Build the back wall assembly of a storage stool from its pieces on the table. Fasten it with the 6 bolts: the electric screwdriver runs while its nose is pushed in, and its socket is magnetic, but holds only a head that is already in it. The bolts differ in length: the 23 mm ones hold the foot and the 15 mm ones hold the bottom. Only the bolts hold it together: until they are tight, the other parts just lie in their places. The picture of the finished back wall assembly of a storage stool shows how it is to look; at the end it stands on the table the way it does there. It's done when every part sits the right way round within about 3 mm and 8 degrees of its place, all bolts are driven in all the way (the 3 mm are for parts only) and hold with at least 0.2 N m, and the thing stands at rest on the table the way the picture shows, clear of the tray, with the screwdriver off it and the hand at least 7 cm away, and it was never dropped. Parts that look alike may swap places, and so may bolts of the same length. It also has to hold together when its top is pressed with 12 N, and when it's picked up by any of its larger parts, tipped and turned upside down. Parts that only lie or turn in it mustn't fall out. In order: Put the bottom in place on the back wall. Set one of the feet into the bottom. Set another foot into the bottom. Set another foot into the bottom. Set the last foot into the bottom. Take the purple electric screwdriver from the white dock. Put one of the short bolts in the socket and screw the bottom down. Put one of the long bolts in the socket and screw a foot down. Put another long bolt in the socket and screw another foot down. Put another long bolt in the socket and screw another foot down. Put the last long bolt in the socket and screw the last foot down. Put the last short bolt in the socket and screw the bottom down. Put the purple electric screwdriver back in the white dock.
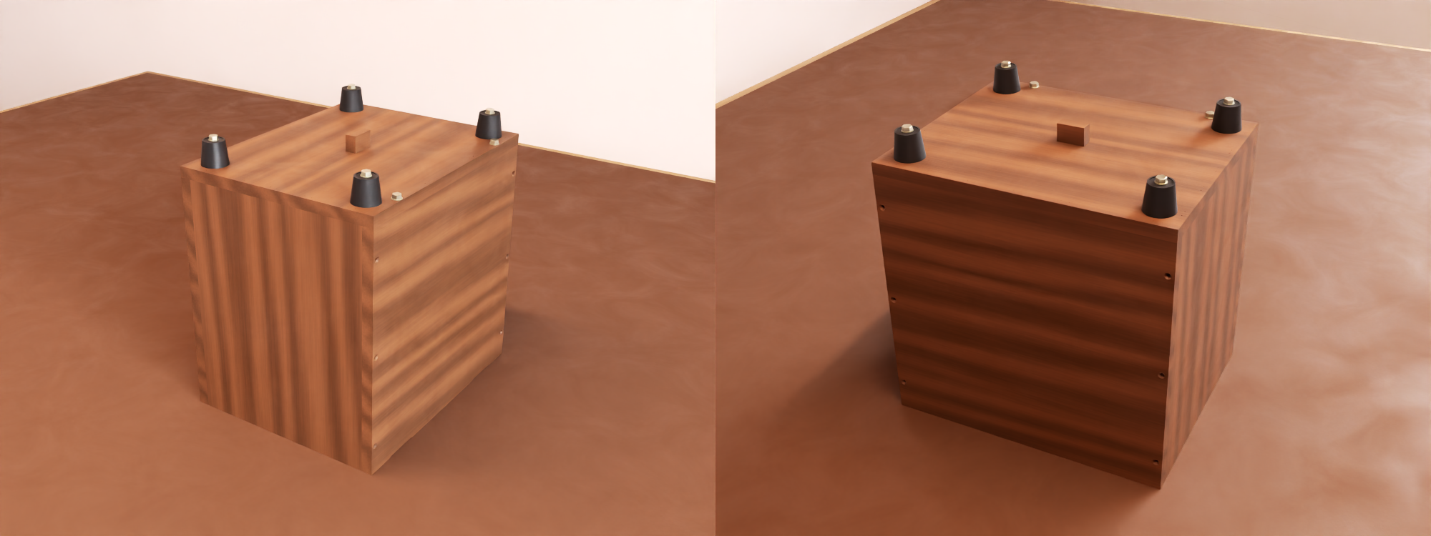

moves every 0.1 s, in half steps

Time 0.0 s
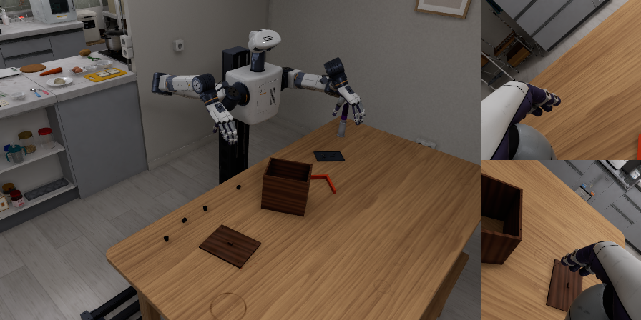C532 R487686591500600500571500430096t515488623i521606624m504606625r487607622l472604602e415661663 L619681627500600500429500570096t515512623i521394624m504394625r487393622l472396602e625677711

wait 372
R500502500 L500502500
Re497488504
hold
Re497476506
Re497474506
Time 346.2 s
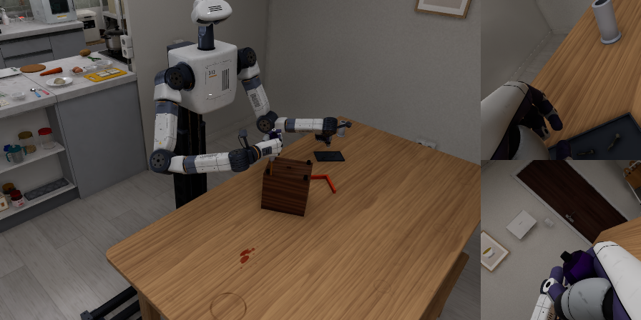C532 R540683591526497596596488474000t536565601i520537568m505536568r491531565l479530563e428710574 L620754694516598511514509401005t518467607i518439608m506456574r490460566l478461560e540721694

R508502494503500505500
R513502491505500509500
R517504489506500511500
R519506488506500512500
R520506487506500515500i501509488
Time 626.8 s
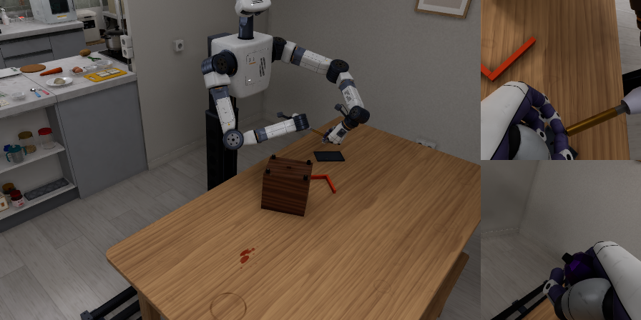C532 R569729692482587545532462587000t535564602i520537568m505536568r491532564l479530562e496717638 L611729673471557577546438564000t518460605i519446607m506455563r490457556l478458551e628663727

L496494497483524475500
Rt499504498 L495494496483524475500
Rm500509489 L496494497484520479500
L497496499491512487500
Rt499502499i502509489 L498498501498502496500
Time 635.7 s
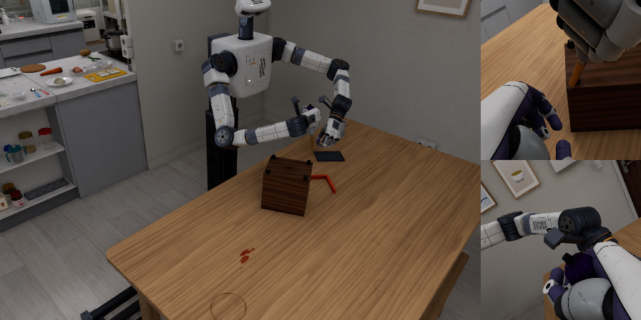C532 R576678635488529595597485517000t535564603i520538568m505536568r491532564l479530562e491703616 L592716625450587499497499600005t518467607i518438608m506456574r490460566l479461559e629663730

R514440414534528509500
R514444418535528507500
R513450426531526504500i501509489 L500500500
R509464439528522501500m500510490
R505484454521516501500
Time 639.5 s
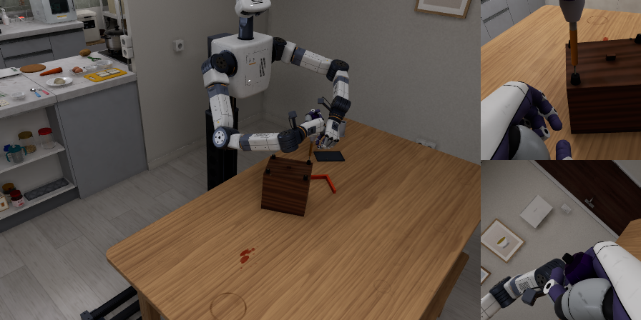C532 R580671614512496599599489488000t534565602i520538568m506536568r491532564l479530562e489704616 L591717624450587498496500600005t518467607i518438608m506456574r490460566l479461559e629663730

R501502502t500501499
R499502503
R499504503
R500504500t499501500
R500504500
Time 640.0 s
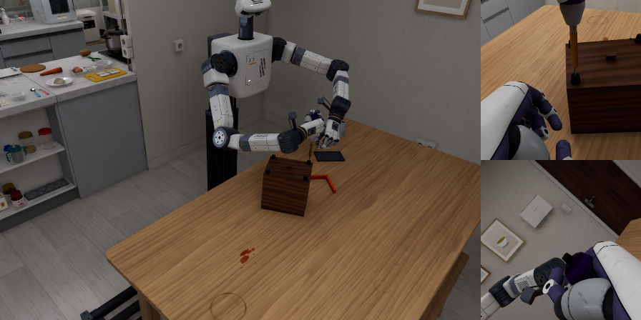C532 R580672614511496599599489488000t535564602i520537568m506536568r491532564l479530562e489704616 L591717624450587498496500600005t518467607i518438608m506456574r490460566l479461559e629663730

hold
R500504500
R500508500
R501510502r499512488
R503510501
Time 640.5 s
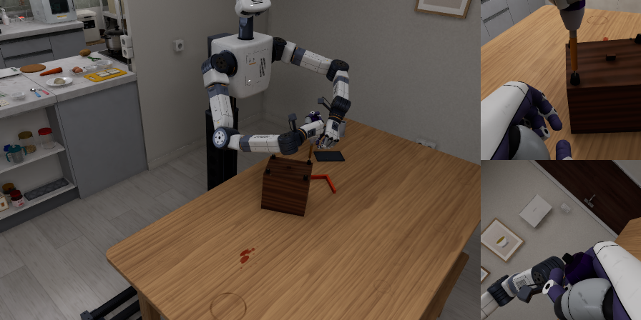C532 R580674614511496599599489488000t535564603i520537568m506536568r491532564l479530562e489704617 L591717624450587498496500600005t518467607i518438608m506456574r490460566l479461559e629663730

Ri501509489
R500504500
hold
Rm499510490
R500502500
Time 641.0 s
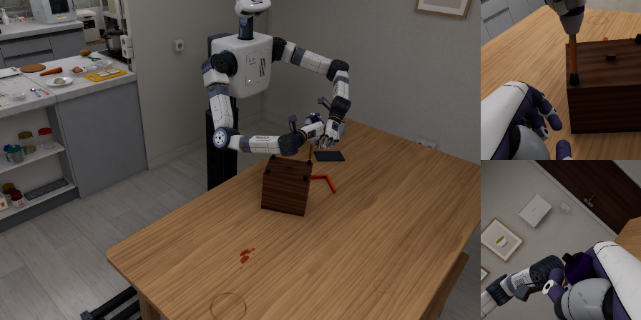C532 R580675614511496599599489488000t535564603i520537568m505536568r491532564l479530562e489705617 L591717624450587498496500600005t518467607i518438608m506456574r490460566l479461559e629663730

hold
R500502500
R501502502
hold
R498504501
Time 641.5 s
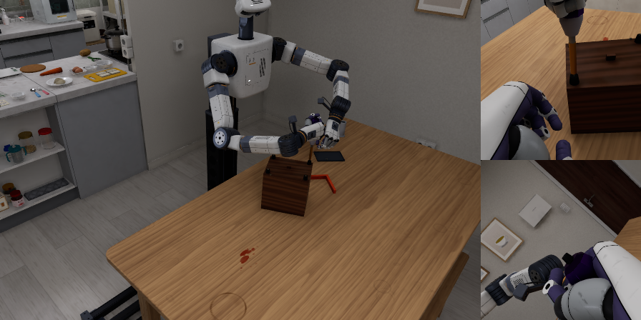C532 R581676614511496599599489488000t535564603i520538568m505536568r491532564l479530562e489705617 L591717624450587498496500600005t518467607i518438608m506456574r490460566l479461559e629663730

R500498500
R500498500
Rm500510490
hold
Ri500509488
hold
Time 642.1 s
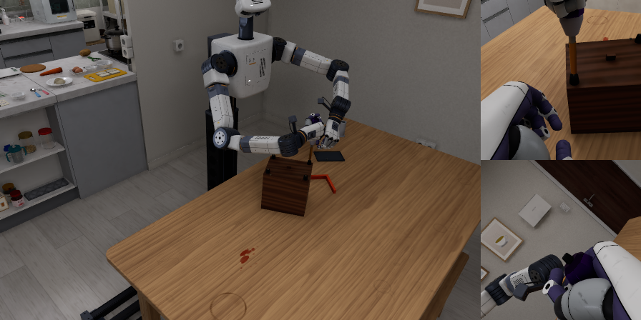C532 R580676614511496599599489488000t535564603i520537568m505536568r491532564l479530562e489705617 L591717624450587498496500600005t518467607i518438608m506456574r490460566l479461559e629663730

hold
Rl501509484
Rt499502499i501509489
Rt499503498
Rl500509484
Rt500502499
Rr498512488
hold
Ri502509489
Rm500509489
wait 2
R498500501
R496502500i501509489
hold
R496502500m500510490r499512488
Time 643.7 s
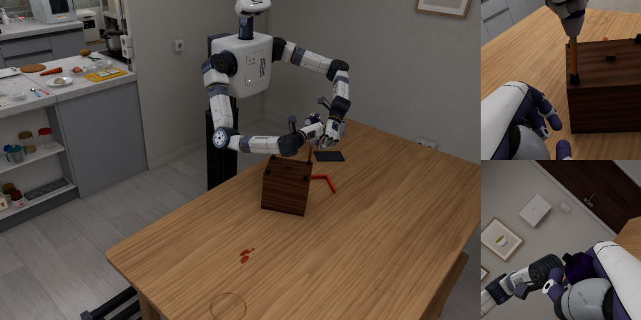C532 R580676614511496599599488488000t535564603i520537568m505536568r491532564l479530562e489705617 L591717624450587498496500600005t518467607i518438608m506456574r490460566l479461559e629663730

R499502498
R500502496
R504500498
R504500500l499509485
R504500503
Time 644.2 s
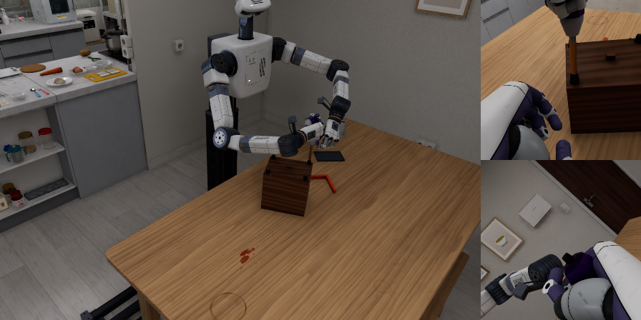C532 R580676614511496599599488488000t535564603i520537568m506536568r491532564l479530562e489705617 L591717625450587498496500600005t518467607i518438608m506456574r490460566l479461559e629663730

R499500503
hold
R499500498
hold
hold
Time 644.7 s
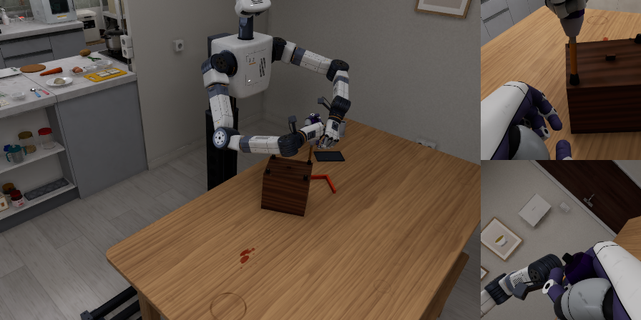C532 R580676614511496599599489488000t535564603i520537568m506536568r491532564l478530562e489705617 L591717625450587498496500600005t518467607i518438608m506456574r490460566l479461559e629663730

hold
hold
hold
Rl500509484
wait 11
Ri500510490
Rr498512489
hold
hold
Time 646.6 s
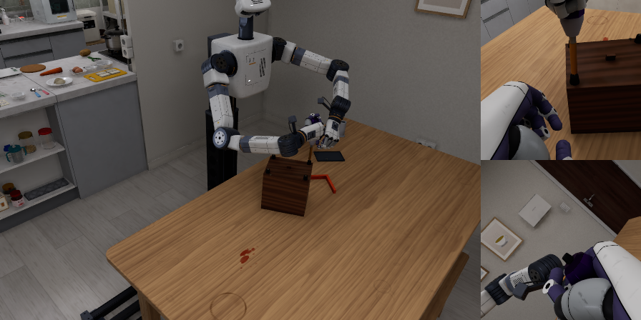C532 R580676614511496599599489488000t535564603i519538568m506536568r491532564l479530562e489705617 L591717625450587498496500600005t518467607i518438608m506456574r490460566l479461559e629663730

Rt499502499i501509489
Rr499512488
Rt499502498
hold
Rt499503498
Ri502509489
Rt498503499
Rt499502499
Rt499501499
hold
hold
Rt500501500
Ri501509489
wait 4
Rr498511487
hold
hold
Rm499510490
R500502500
R500506500r499512488
hold
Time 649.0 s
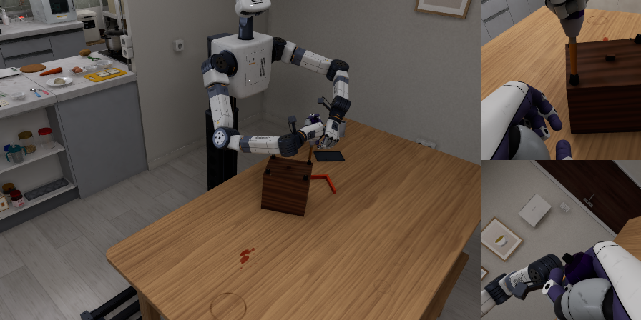C532 R580676614512496599599488488000t535564603i520537568m505536568r491532564l479530562e489705617 L591717625450587498496500600005t518467607i518438608m506456574r490460566l479461559e629663730

R499508498
hold
hold
R501506497
R501508497m500510490
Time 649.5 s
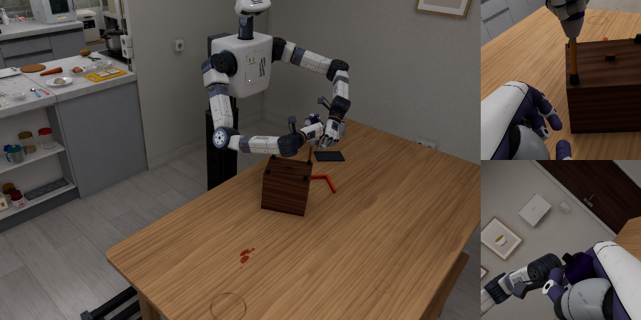C532 R580676614511497599599488488000t535564603i520538568m505536568r491532564l479530562e489705617 L591717625450587498496500600005t518467607i518438608m506456574r490460566l479461559e629663730

hold
hold
Rl500509484
hold
Ri500509489
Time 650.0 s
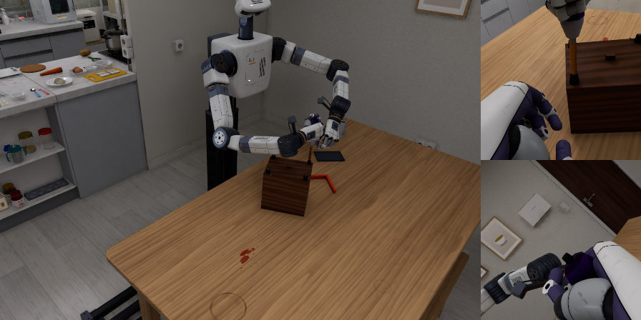C532 R580677614511497599599488488000t535564603i520537568m505536568r491532564l479530562e489705617 L591717625450587498496500600005t518467607i518438608m506456574r490460566l479461559e629663730

Re510510515
R501508497
R502508499t499502499
R501508497i501509489
Rt499503498
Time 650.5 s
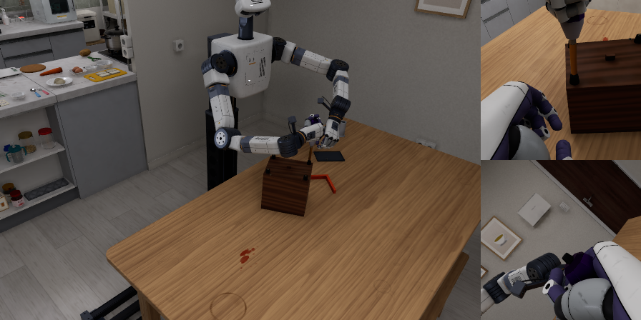C532 R580677614511497599599488488000t535564603i520538568m505536568r491532564l479530562e490706619 L591717625450587498496500600005t518467607i518438608m506456574r490460566l479461559e629663730

hold
R501508497
hold
hold
hold
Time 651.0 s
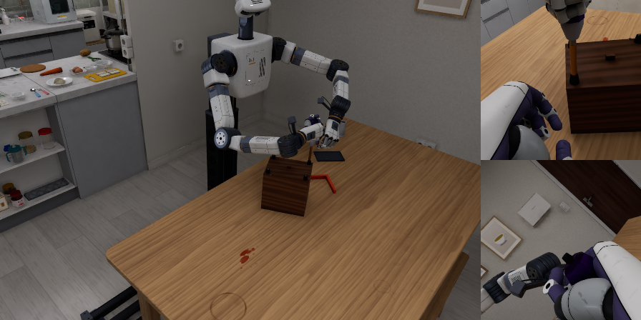C532 R580677614511497599599488488000t535564602i520538568m505536568r491532564l479530562e490706619 L591717625450587498496500600005t518467607i518438608m506456574r490460566l479461559e629663730

hold
R501508497
Rt498503498
hold
Rt499502499
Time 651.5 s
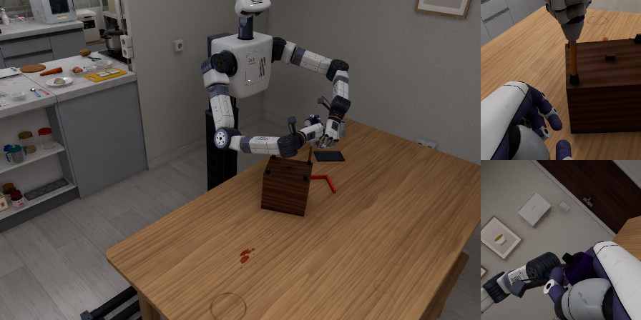C532 R580677614511497599599488488000t534564602i520538568m505536568r491532564l479530562e490706619 L591717625450587498496500600005t518467607i518438608m506456574r490460566l479461559e629663730

R501508497t500501499i502509489
Rt500501500
hold
hold
R500508496i501509489
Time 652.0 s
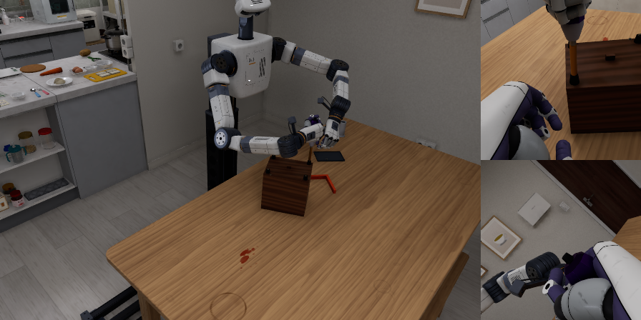C532 R580678614511497599599488488000t535564603i520537568m505536568r491532564l479530562e490706619 L591717625450587498496500600005t518467607i518438608m506456574r490460566l479461559e629663730

hold
hold
R501508497
hold
Rr498512488
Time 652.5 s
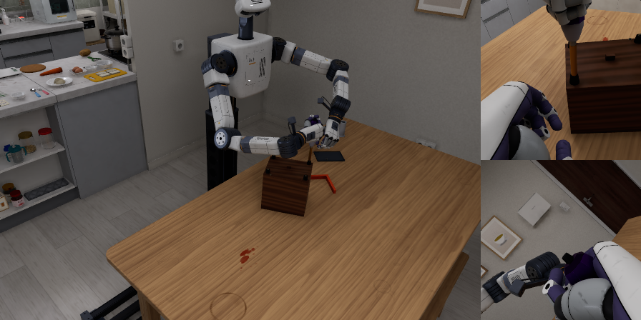C532 R580678614511497599599488488000t535564603i520537568m505536568r491532564l479530562e490706619 L591717625450587498496500600005t518467607i518438608m506456574r490460566l479461559e629663730

hold
hold
R501508497
hold
hold
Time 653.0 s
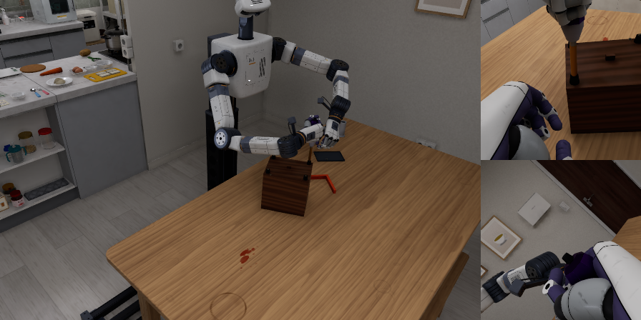C532 R580678614511497599599488488000t535564603i520537568m505536568r491532564l479530562e490706619 L591717625450587498496500600005t518467607i518438608m506456574r490460566l479461559e629663730

Rm500509489
R501508497
Ri500509489
hold
hold
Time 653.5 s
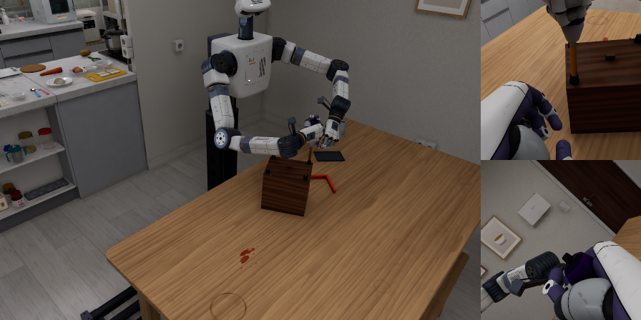C532 R580678614511497599599488488000t535564603i520537568m506536568r491532564l479530562e490706619 L591717625450587498496500600005t518467607i518438608m506456574r490460566l479461559e629663730

R501508497
Rt499502498m500510490
Rt499503498i501509489
Rr499512488
R501508497
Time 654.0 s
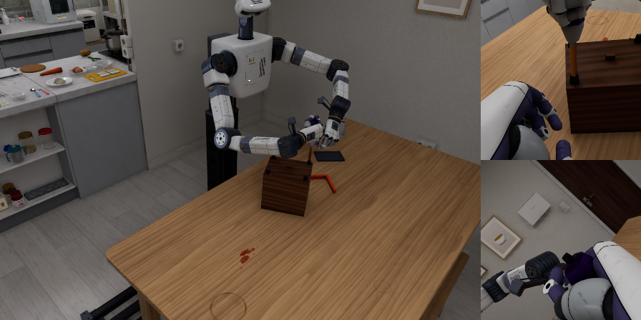C532 R580678614511497599599488488000t535564602i520538568m506536568r491532564l479530562e490706619 L591717625450587498496500600005t518467607i518438608m506456574r490460566l479461559e629663730

hold
Rt499501499
R501508497
R501508497503502501500
hold
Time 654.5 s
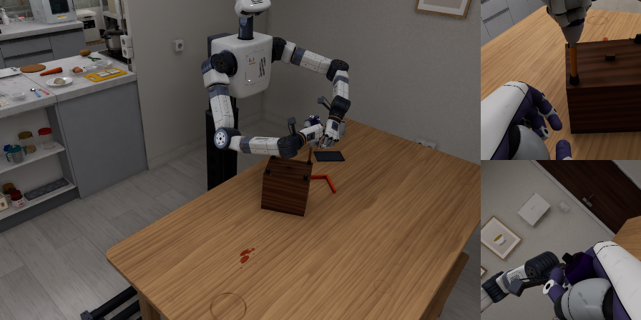C532 R580678614512497599599488488000t535564602i520537568m506536568r491532564l479530562e490706619 L591717625450587498496500600005t518467607i518438608m506456574r490460566l479461559e629663730

R500508496
hold
R501508497
Rt499502499l500509485
Ri502509489
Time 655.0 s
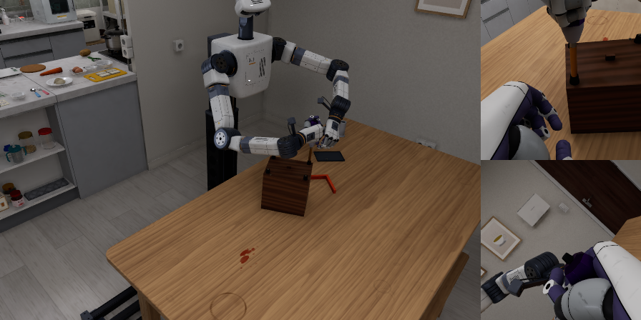C532 R580678614512497599599488488000t535564602i520537568m506536568r491532564l479530562e490707620 L591717625450587498496500600005t518467607i518438608m506456574r490460566l479461559e629663730

R501510497
Rm499510490
Rt500501500
hold
hold
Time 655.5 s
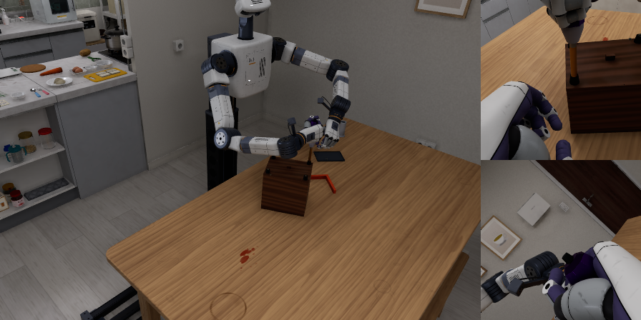C532 R580679614512497599599488488000t535564603i520537568m505536568r491532564l479530562e490707619 L591717625450587498496500600005t518467607i518438608m506456574r490460566l479461559e629663730

Ri501509489
Rr498512488
hold
hold
hold
